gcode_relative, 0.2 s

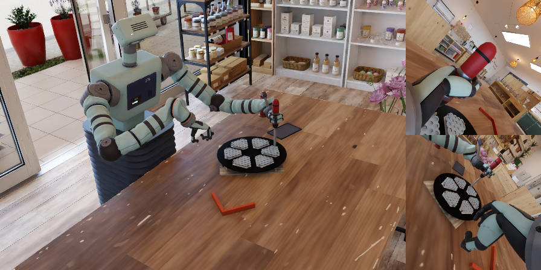R 504 -58 165, 0 0 -100, 64 77 0, 18, tips 14 18 91, 14 60 92, 5 36 62. L 669 197 187, 0 -100 4, -100 0 -2, 0, tips 30 -55 85, 16 -30 60, 4 -29 59. Base. Camera 1446 -1197 1007, -56 68 -48, 79 60 -7

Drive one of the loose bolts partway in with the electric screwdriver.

T1 G91 G1 X-0.4 Y0.0 Z0.3 A0.0 B0.0 C0.0 S18.2
T2 G91 G1 X-0.4 Y0.2 Z4.7
